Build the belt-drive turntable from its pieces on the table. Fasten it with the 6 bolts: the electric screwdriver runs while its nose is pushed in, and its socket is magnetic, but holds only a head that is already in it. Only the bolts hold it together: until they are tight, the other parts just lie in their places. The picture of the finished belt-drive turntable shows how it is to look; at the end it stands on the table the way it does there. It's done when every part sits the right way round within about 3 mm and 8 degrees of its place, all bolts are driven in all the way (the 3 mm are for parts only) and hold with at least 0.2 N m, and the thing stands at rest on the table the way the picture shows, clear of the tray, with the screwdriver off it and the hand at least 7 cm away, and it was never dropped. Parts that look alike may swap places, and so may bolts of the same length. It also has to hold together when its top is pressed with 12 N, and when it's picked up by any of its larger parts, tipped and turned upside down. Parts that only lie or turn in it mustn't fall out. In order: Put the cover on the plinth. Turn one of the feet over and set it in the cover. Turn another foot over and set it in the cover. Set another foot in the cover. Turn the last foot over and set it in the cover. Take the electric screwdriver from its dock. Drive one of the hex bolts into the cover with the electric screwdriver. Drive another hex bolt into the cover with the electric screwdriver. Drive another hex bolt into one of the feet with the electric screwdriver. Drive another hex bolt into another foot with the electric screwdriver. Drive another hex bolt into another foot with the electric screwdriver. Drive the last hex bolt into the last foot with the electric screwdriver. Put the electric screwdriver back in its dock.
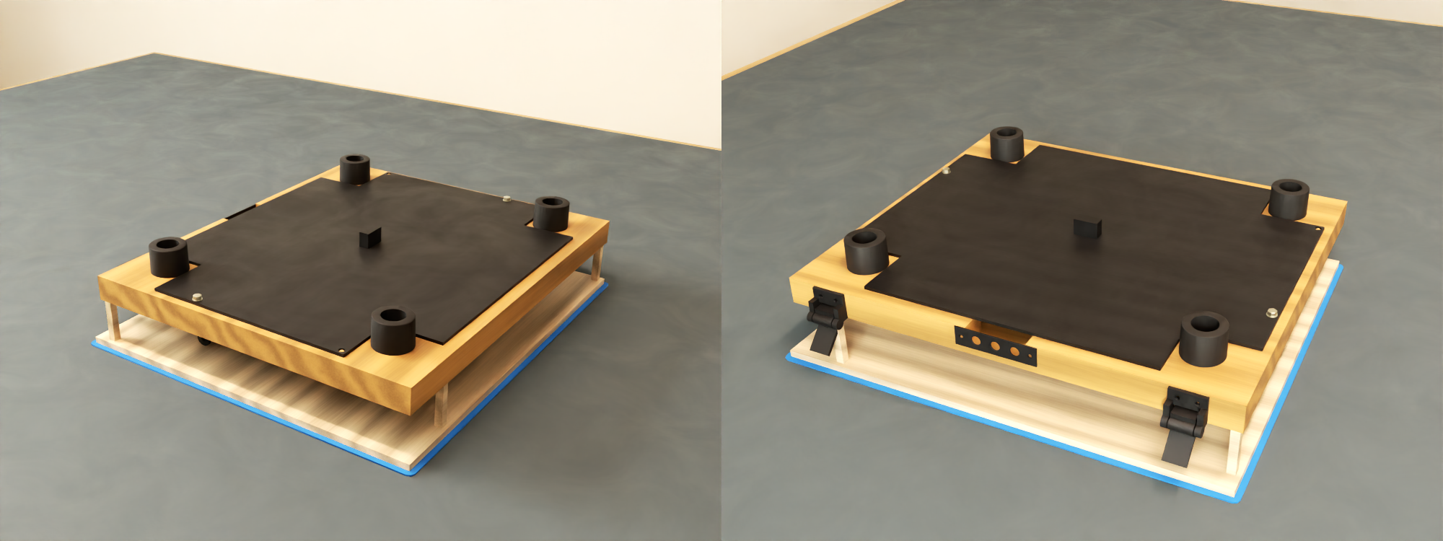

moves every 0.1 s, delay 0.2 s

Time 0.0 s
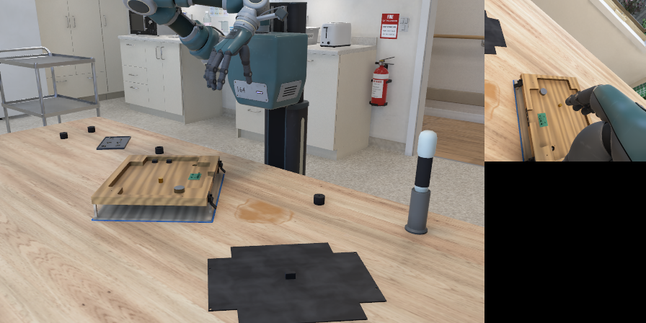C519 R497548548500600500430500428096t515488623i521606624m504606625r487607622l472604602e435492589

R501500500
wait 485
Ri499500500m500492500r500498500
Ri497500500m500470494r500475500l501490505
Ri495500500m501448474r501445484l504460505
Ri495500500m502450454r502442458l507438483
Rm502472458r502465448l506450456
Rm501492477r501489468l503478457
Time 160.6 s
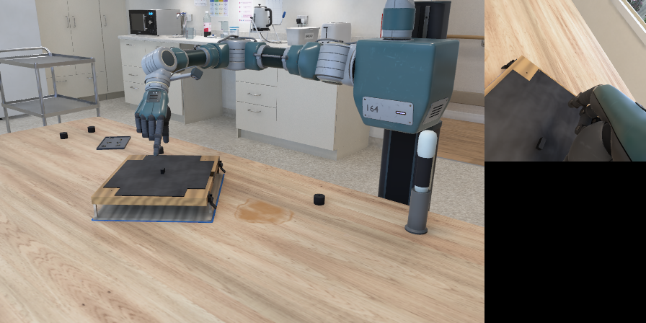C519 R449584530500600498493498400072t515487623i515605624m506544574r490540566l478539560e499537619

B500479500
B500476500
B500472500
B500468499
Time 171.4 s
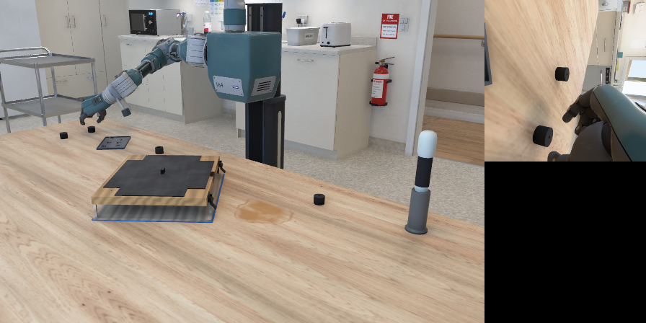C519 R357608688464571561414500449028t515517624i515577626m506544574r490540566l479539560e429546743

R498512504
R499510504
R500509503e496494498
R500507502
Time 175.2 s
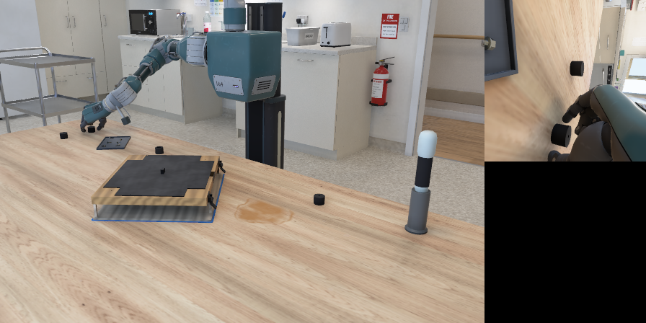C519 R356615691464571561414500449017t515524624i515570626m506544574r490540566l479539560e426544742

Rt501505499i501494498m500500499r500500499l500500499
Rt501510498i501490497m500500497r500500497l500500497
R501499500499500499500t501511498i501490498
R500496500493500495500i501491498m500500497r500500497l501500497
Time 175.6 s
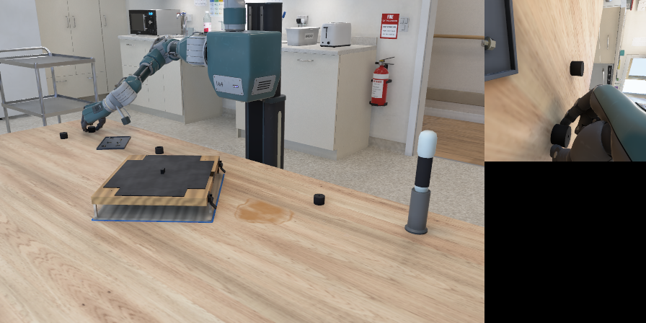C519 R356615691464571561414500449012t515527624i515565625m506544573r490540565l479539558e426544742

R499494501488500493500m500500497r500500497
R500495502489500493500m500500497r500500497l500500498
R500497502490499494500m500500497r500500497l500500498
R499498502489499493500m500500497r500500497l500500498
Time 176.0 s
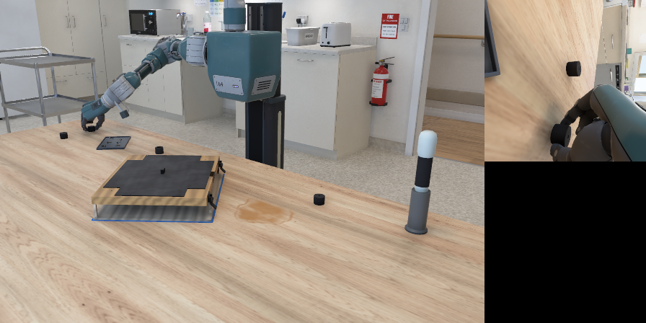C519 R356614691471582550414500449012t515528624i515565625m506544569r490540561l479539555e432544745

R499497502486500491500m500500497l500501498
R499496502485500490500m500500497r500501498l500501498
R499496503484500490500m500500497
R500497503484500490500m500501498l500501499e511497505
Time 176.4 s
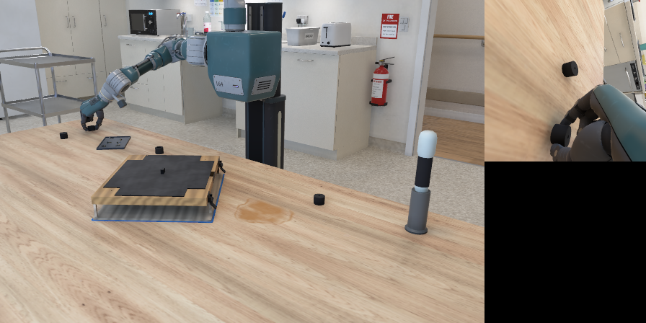C519 R355613691482593531414501449012t515528624i515565625m507544565r490541558l479540552e438543747

R500497503484500490500r499501499
R499497503483501490500m500501499
R499498502483501490500r500501499l500501499
R499499502484500490500r500501499e501502500
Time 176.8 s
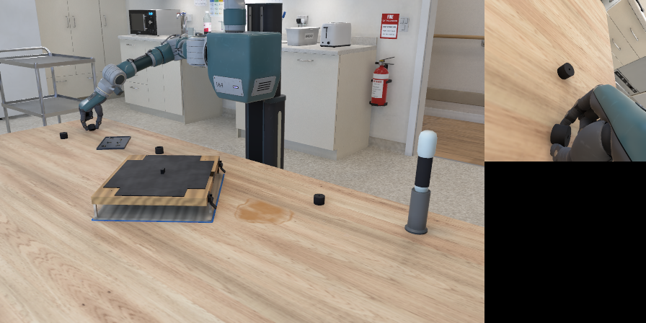C519 R355613692494599511414500449012t515528624i515565625m507545563r490542557l479541551e441541748

R499499502484500490500
R499500502484500490500r500501499
R500501502484500490500
R499500502483500490500
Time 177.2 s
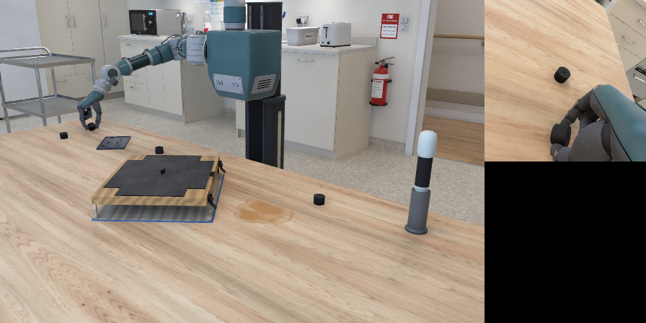C519 R355613692508599487414500449012t515528624i515565625m507545563r490542556l478542551e442543748

R499500502483500489500
R499501502484500489500e494522495
R499502502484500490500
R500503502484500490500
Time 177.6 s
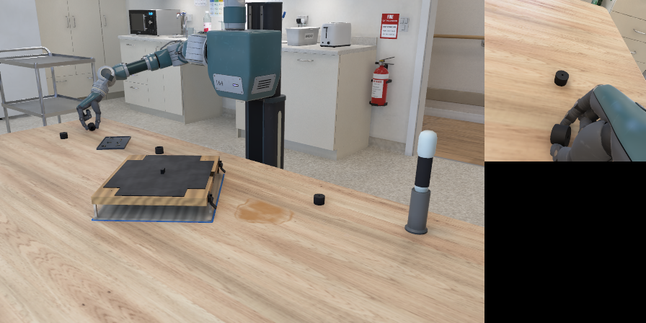C519 R355613693522590463414500449012t515528624i515565625m507545563r490543556l478542550e440551747

R500503501485500490500
R500502500487500492500
R500501500490500494500t500509498
R500502500494500496500
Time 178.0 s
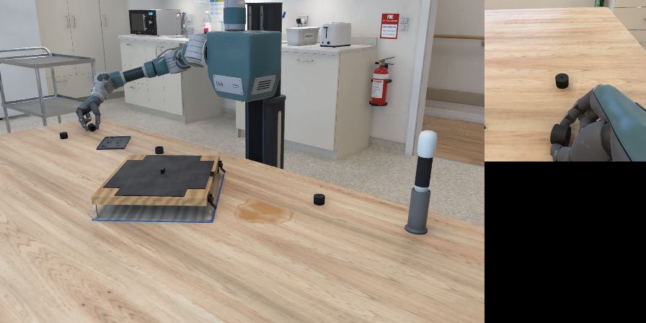C519 R355614693534574443414500449012t515528624i515565625m507545563r490543556l478542550e437557745

R500503500497500498500t500506499i501494499
Rt500501500i500499500
Rt501499500i500501500
Rt501499500i500501500
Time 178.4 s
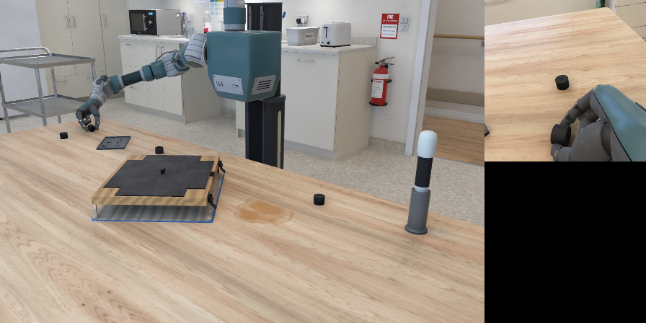C519 R355615693536571439414500449013t514527625i515566626m507545563r490543556l478542550e435559744

Rt500498500i500502500
Rt500497500i500502500
Rt500494500i500506500m500499503r500499502l500499501
Rm500499506r500498506l500498505
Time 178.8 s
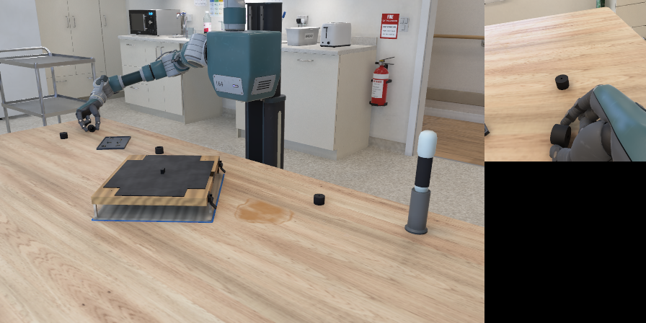C519 R355615693536571439414500449017t515525625i515568626m507545563r490543556l478542550e435559744

Rt500497500r500499504l500498504
Rm500500506l501499506
R501499499501500500500m500500506r500499505l501499504
R502499499504500502500l500499504
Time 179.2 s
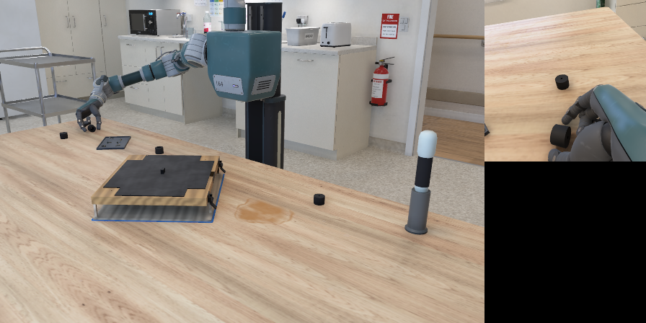C519 R355615693536571440414500449023t515520625i515573626m507544569r490541560l478540556e435559744

R502498498507500505500r500499504l500500502
R503498498511500507500r500500502l500500501
R503497498513500508500
R502497497515500509500
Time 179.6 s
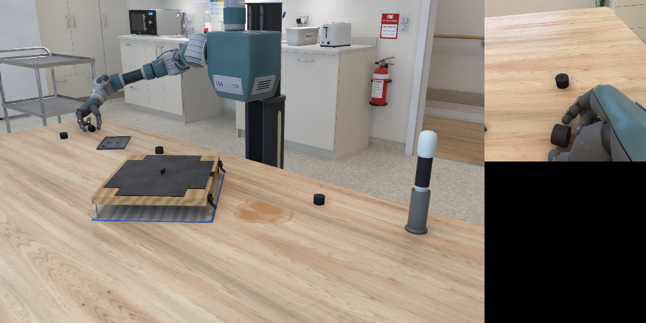C519 R355615693532579447414500448024t515520625i515573626m507544574r490540565l479539559e438556745

R502497496515500510500
R502498496515500510500
R502498497516500510500
R502498497516500510500
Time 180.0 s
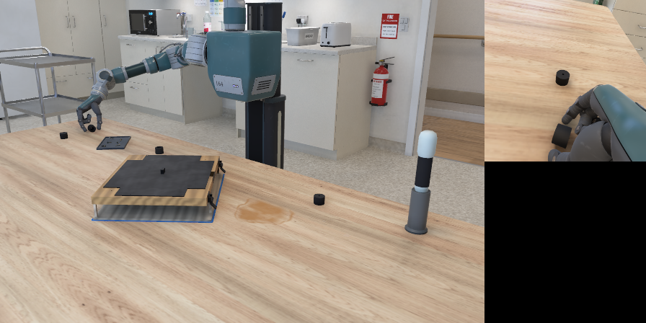C519 R355614692520592466414500449024t515520625i515573626m507544574r490540566l479539559e441549748

R503499497515500510500
R503499496515500510500
R503499496516500510500
R503499496516500510500e496489499
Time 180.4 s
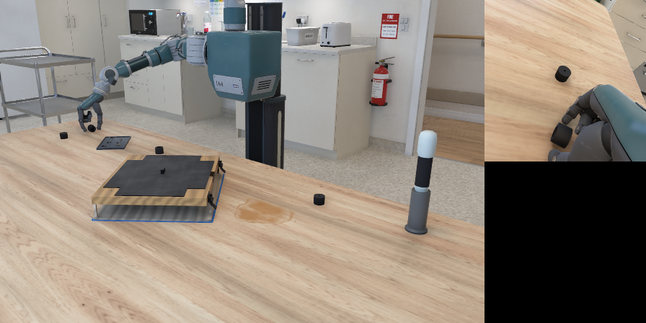C519 R355614692507599489414500449024t515520625i515573626m507544574r490540566l479539559e441540748

R503500496516500510500
R502500496515500510500
R502501497516500510500
R501501497516500510500
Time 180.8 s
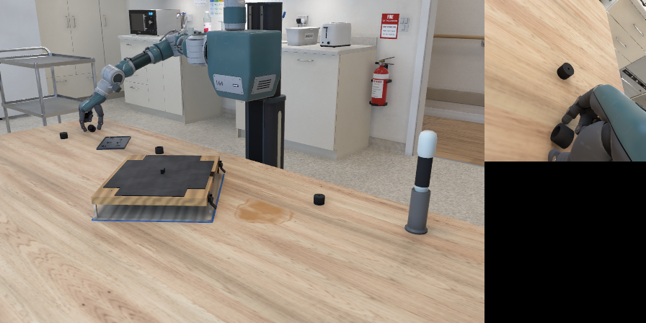C519 R356614692493599512414500449024t515520625i515573626m507544574r490540566l479539559e440537748

R501500497516500510500
R502500496516500510500
R503501497516500510500
R503501497516500510500e487505494
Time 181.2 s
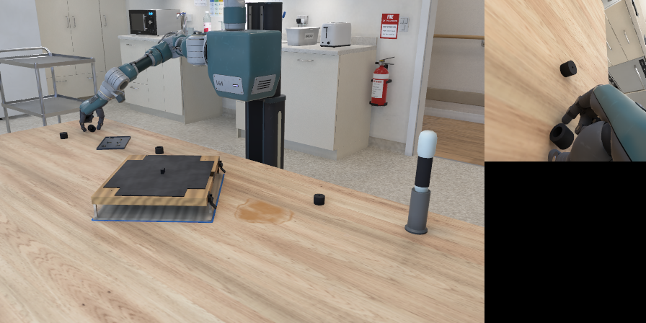C519 R355614692479591535414500449024t515520625i515573626m507544574r490540566l479539559e436539747

R503501497515500509500
R502502497514500509500
R501502498512500508500
R501501498509500506500
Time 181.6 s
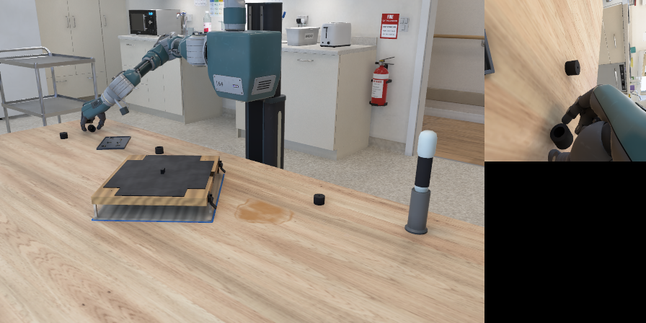C519 R356614691468578554414500449024t515520625i515573626m507544574r490540566l479539559e430541744

R501501498506500503500
hold
R501500500
hold
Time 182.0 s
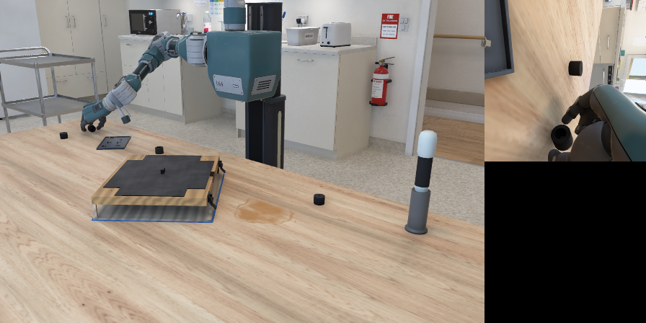C519 R356615691464571561414500449024t515520625i515573626m507544574r490540566l479539559e425540741

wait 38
R502499500
R503498500501501501500t500503500i500497500
R503498500t500509500i500491500
Rt500504500i500496500
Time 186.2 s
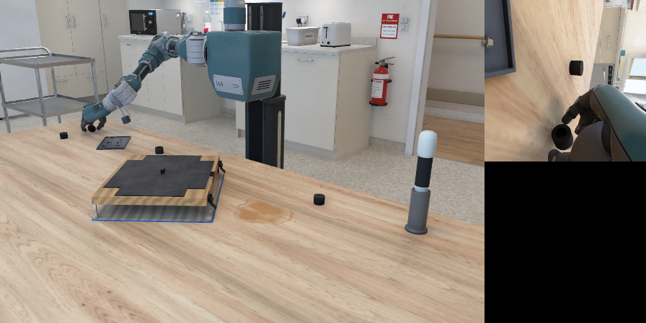C519 R356614691464570561414500450023t515521625i515573626m507544574r490540566l479539559e425540741

Rt500507499i500494499m500500499r500500499l500500499
Rt501511497i501489497m500500497r500500497l501500497
Rt501511497
Rm500500497r500500497l501500497
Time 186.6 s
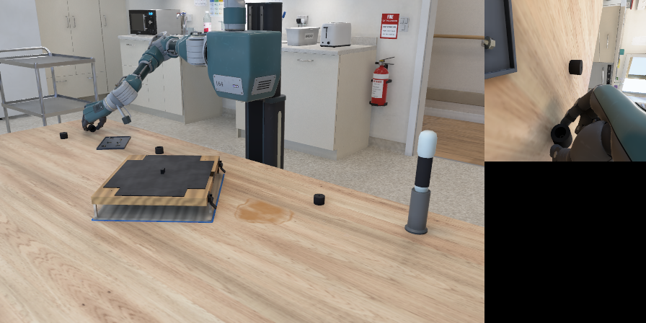C519 R356614691464570562413500450012t515528624i515566625m507544572r490540564l479539558e425540741

Rm500500497r500500497
Rm500500497r500500497l500500498
Rm500500497r500500497l500500498
Rm500500497r500500497l500501498
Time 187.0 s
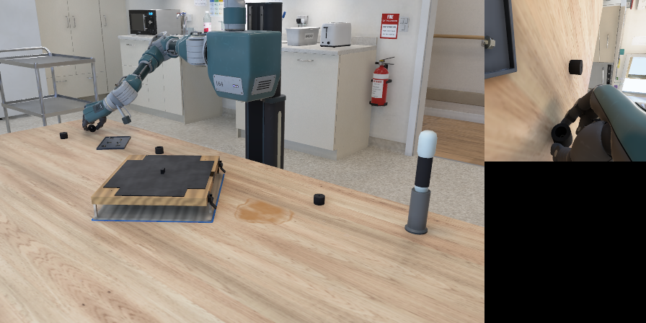C519 R356614691464570562413500450012t515528624i515566625m507544568r490540561l479539555e425540741

Rm500500497l500501498
Rm500500497r500501498l500501498
Rt500509498
Rm500501498l500501499
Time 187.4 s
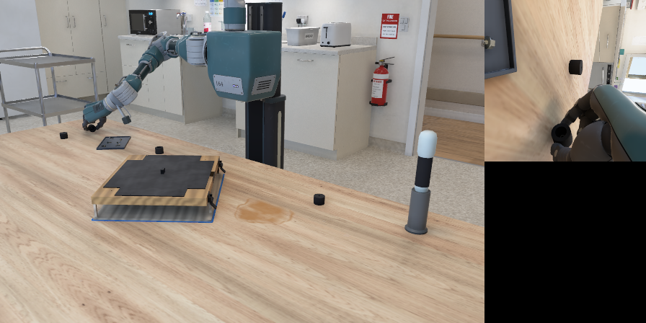C519 R356614691464570562413500450012t515528624i515566625m507544565r491540558l479540552e425540741

Rr499501499
Rl500501499
Rr499501499
Rr500502499
hold
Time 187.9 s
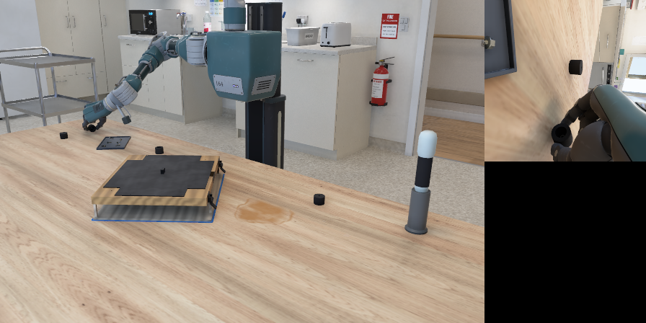C519 R356614691464570562413500450012t515528624i515566625m507545563r490543556l478542551e425540741

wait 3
R501493498500500499500
R502486495501500499500
R502478487503499496500
R502474477506498493500
R504474466509497490500
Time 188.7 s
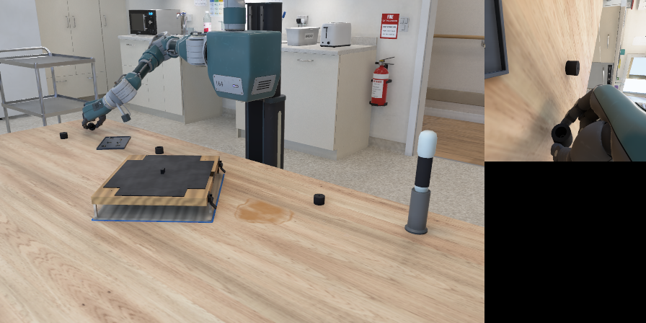C519 R357610690465570562414502450012t515528624i515566625m507545563r490543556l478542551e425540741

R506478457510497487500
R508484452509496484500
R510489450508495483500
R513492450506494483500
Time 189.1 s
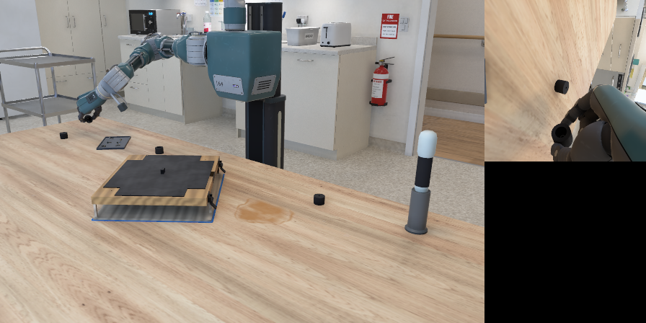C519 R359600672476567570419526447012t515528624i515566625m507545563r490543556l478542551e410540729

R516495449505494483500
R518496449503493482500
R519496450501493482500
R520494454500492483500e482492461
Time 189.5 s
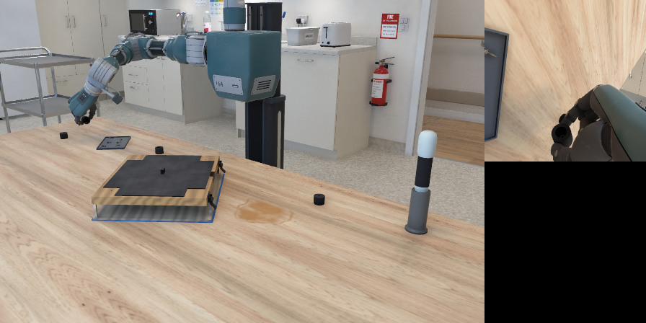C519 R364598653485567573432546443012t515528624i515566625m507545563r490543556l478542551e394538710

R522494457500492483500
R523494459499492483500i502490497
R522495460498492483500e491497468
R522494461497492483500
